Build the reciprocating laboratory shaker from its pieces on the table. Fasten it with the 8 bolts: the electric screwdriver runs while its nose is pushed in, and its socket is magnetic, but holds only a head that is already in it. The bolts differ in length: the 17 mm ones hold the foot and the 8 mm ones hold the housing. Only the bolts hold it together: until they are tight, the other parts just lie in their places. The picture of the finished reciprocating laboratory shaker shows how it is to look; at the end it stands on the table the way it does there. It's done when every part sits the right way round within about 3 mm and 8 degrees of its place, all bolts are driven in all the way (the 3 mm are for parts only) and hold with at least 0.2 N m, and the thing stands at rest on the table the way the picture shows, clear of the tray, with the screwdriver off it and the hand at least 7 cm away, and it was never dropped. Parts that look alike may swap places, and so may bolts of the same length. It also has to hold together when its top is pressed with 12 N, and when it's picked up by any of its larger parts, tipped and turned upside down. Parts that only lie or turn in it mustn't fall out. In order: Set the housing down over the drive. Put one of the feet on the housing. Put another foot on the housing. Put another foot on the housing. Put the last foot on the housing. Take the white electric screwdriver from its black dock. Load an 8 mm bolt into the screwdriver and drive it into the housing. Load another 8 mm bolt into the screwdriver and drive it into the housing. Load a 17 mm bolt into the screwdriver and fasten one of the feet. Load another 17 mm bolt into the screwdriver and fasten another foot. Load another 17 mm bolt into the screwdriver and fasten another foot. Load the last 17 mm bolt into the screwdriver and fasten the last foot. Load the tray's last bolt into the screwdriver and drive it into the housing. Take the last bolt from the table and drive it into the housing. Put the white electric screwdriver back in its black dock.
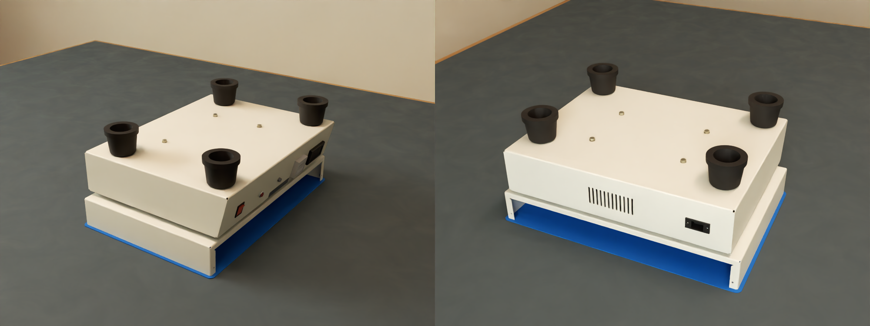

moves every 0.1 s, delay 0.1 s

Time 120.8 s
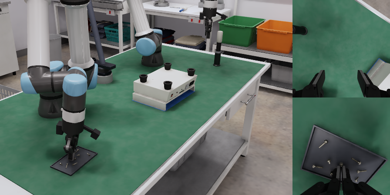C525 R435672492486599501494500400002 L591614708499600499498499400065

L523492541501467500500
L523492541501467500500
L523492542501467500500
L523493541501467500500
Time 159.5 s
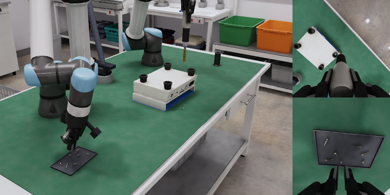C525 R435665496475596512460501408012 L545569591500600499519499402034

R491515504
R495509501
R498506499
R500504500
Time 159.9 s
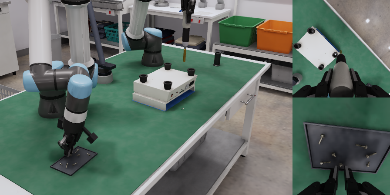C525 R432671497475596510461500408012 L545569591500600499519499402034

hold
R501501500
hold
R500500500
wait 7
R500501500
R500501500501499500500
hold
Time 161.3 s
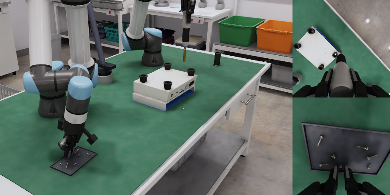C525 R432672497475596510461500408012 L545569591500600499519499402034

R500501500500500500500
R500501500500500500488
hold
hold
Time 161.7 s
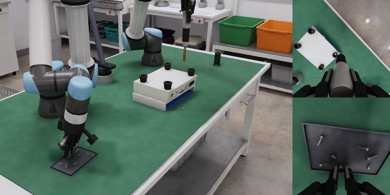C525 R432672497475596511462500408007 L545569591500600499519499402034

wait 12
R500501500
R501500499
R503499498
R507499496
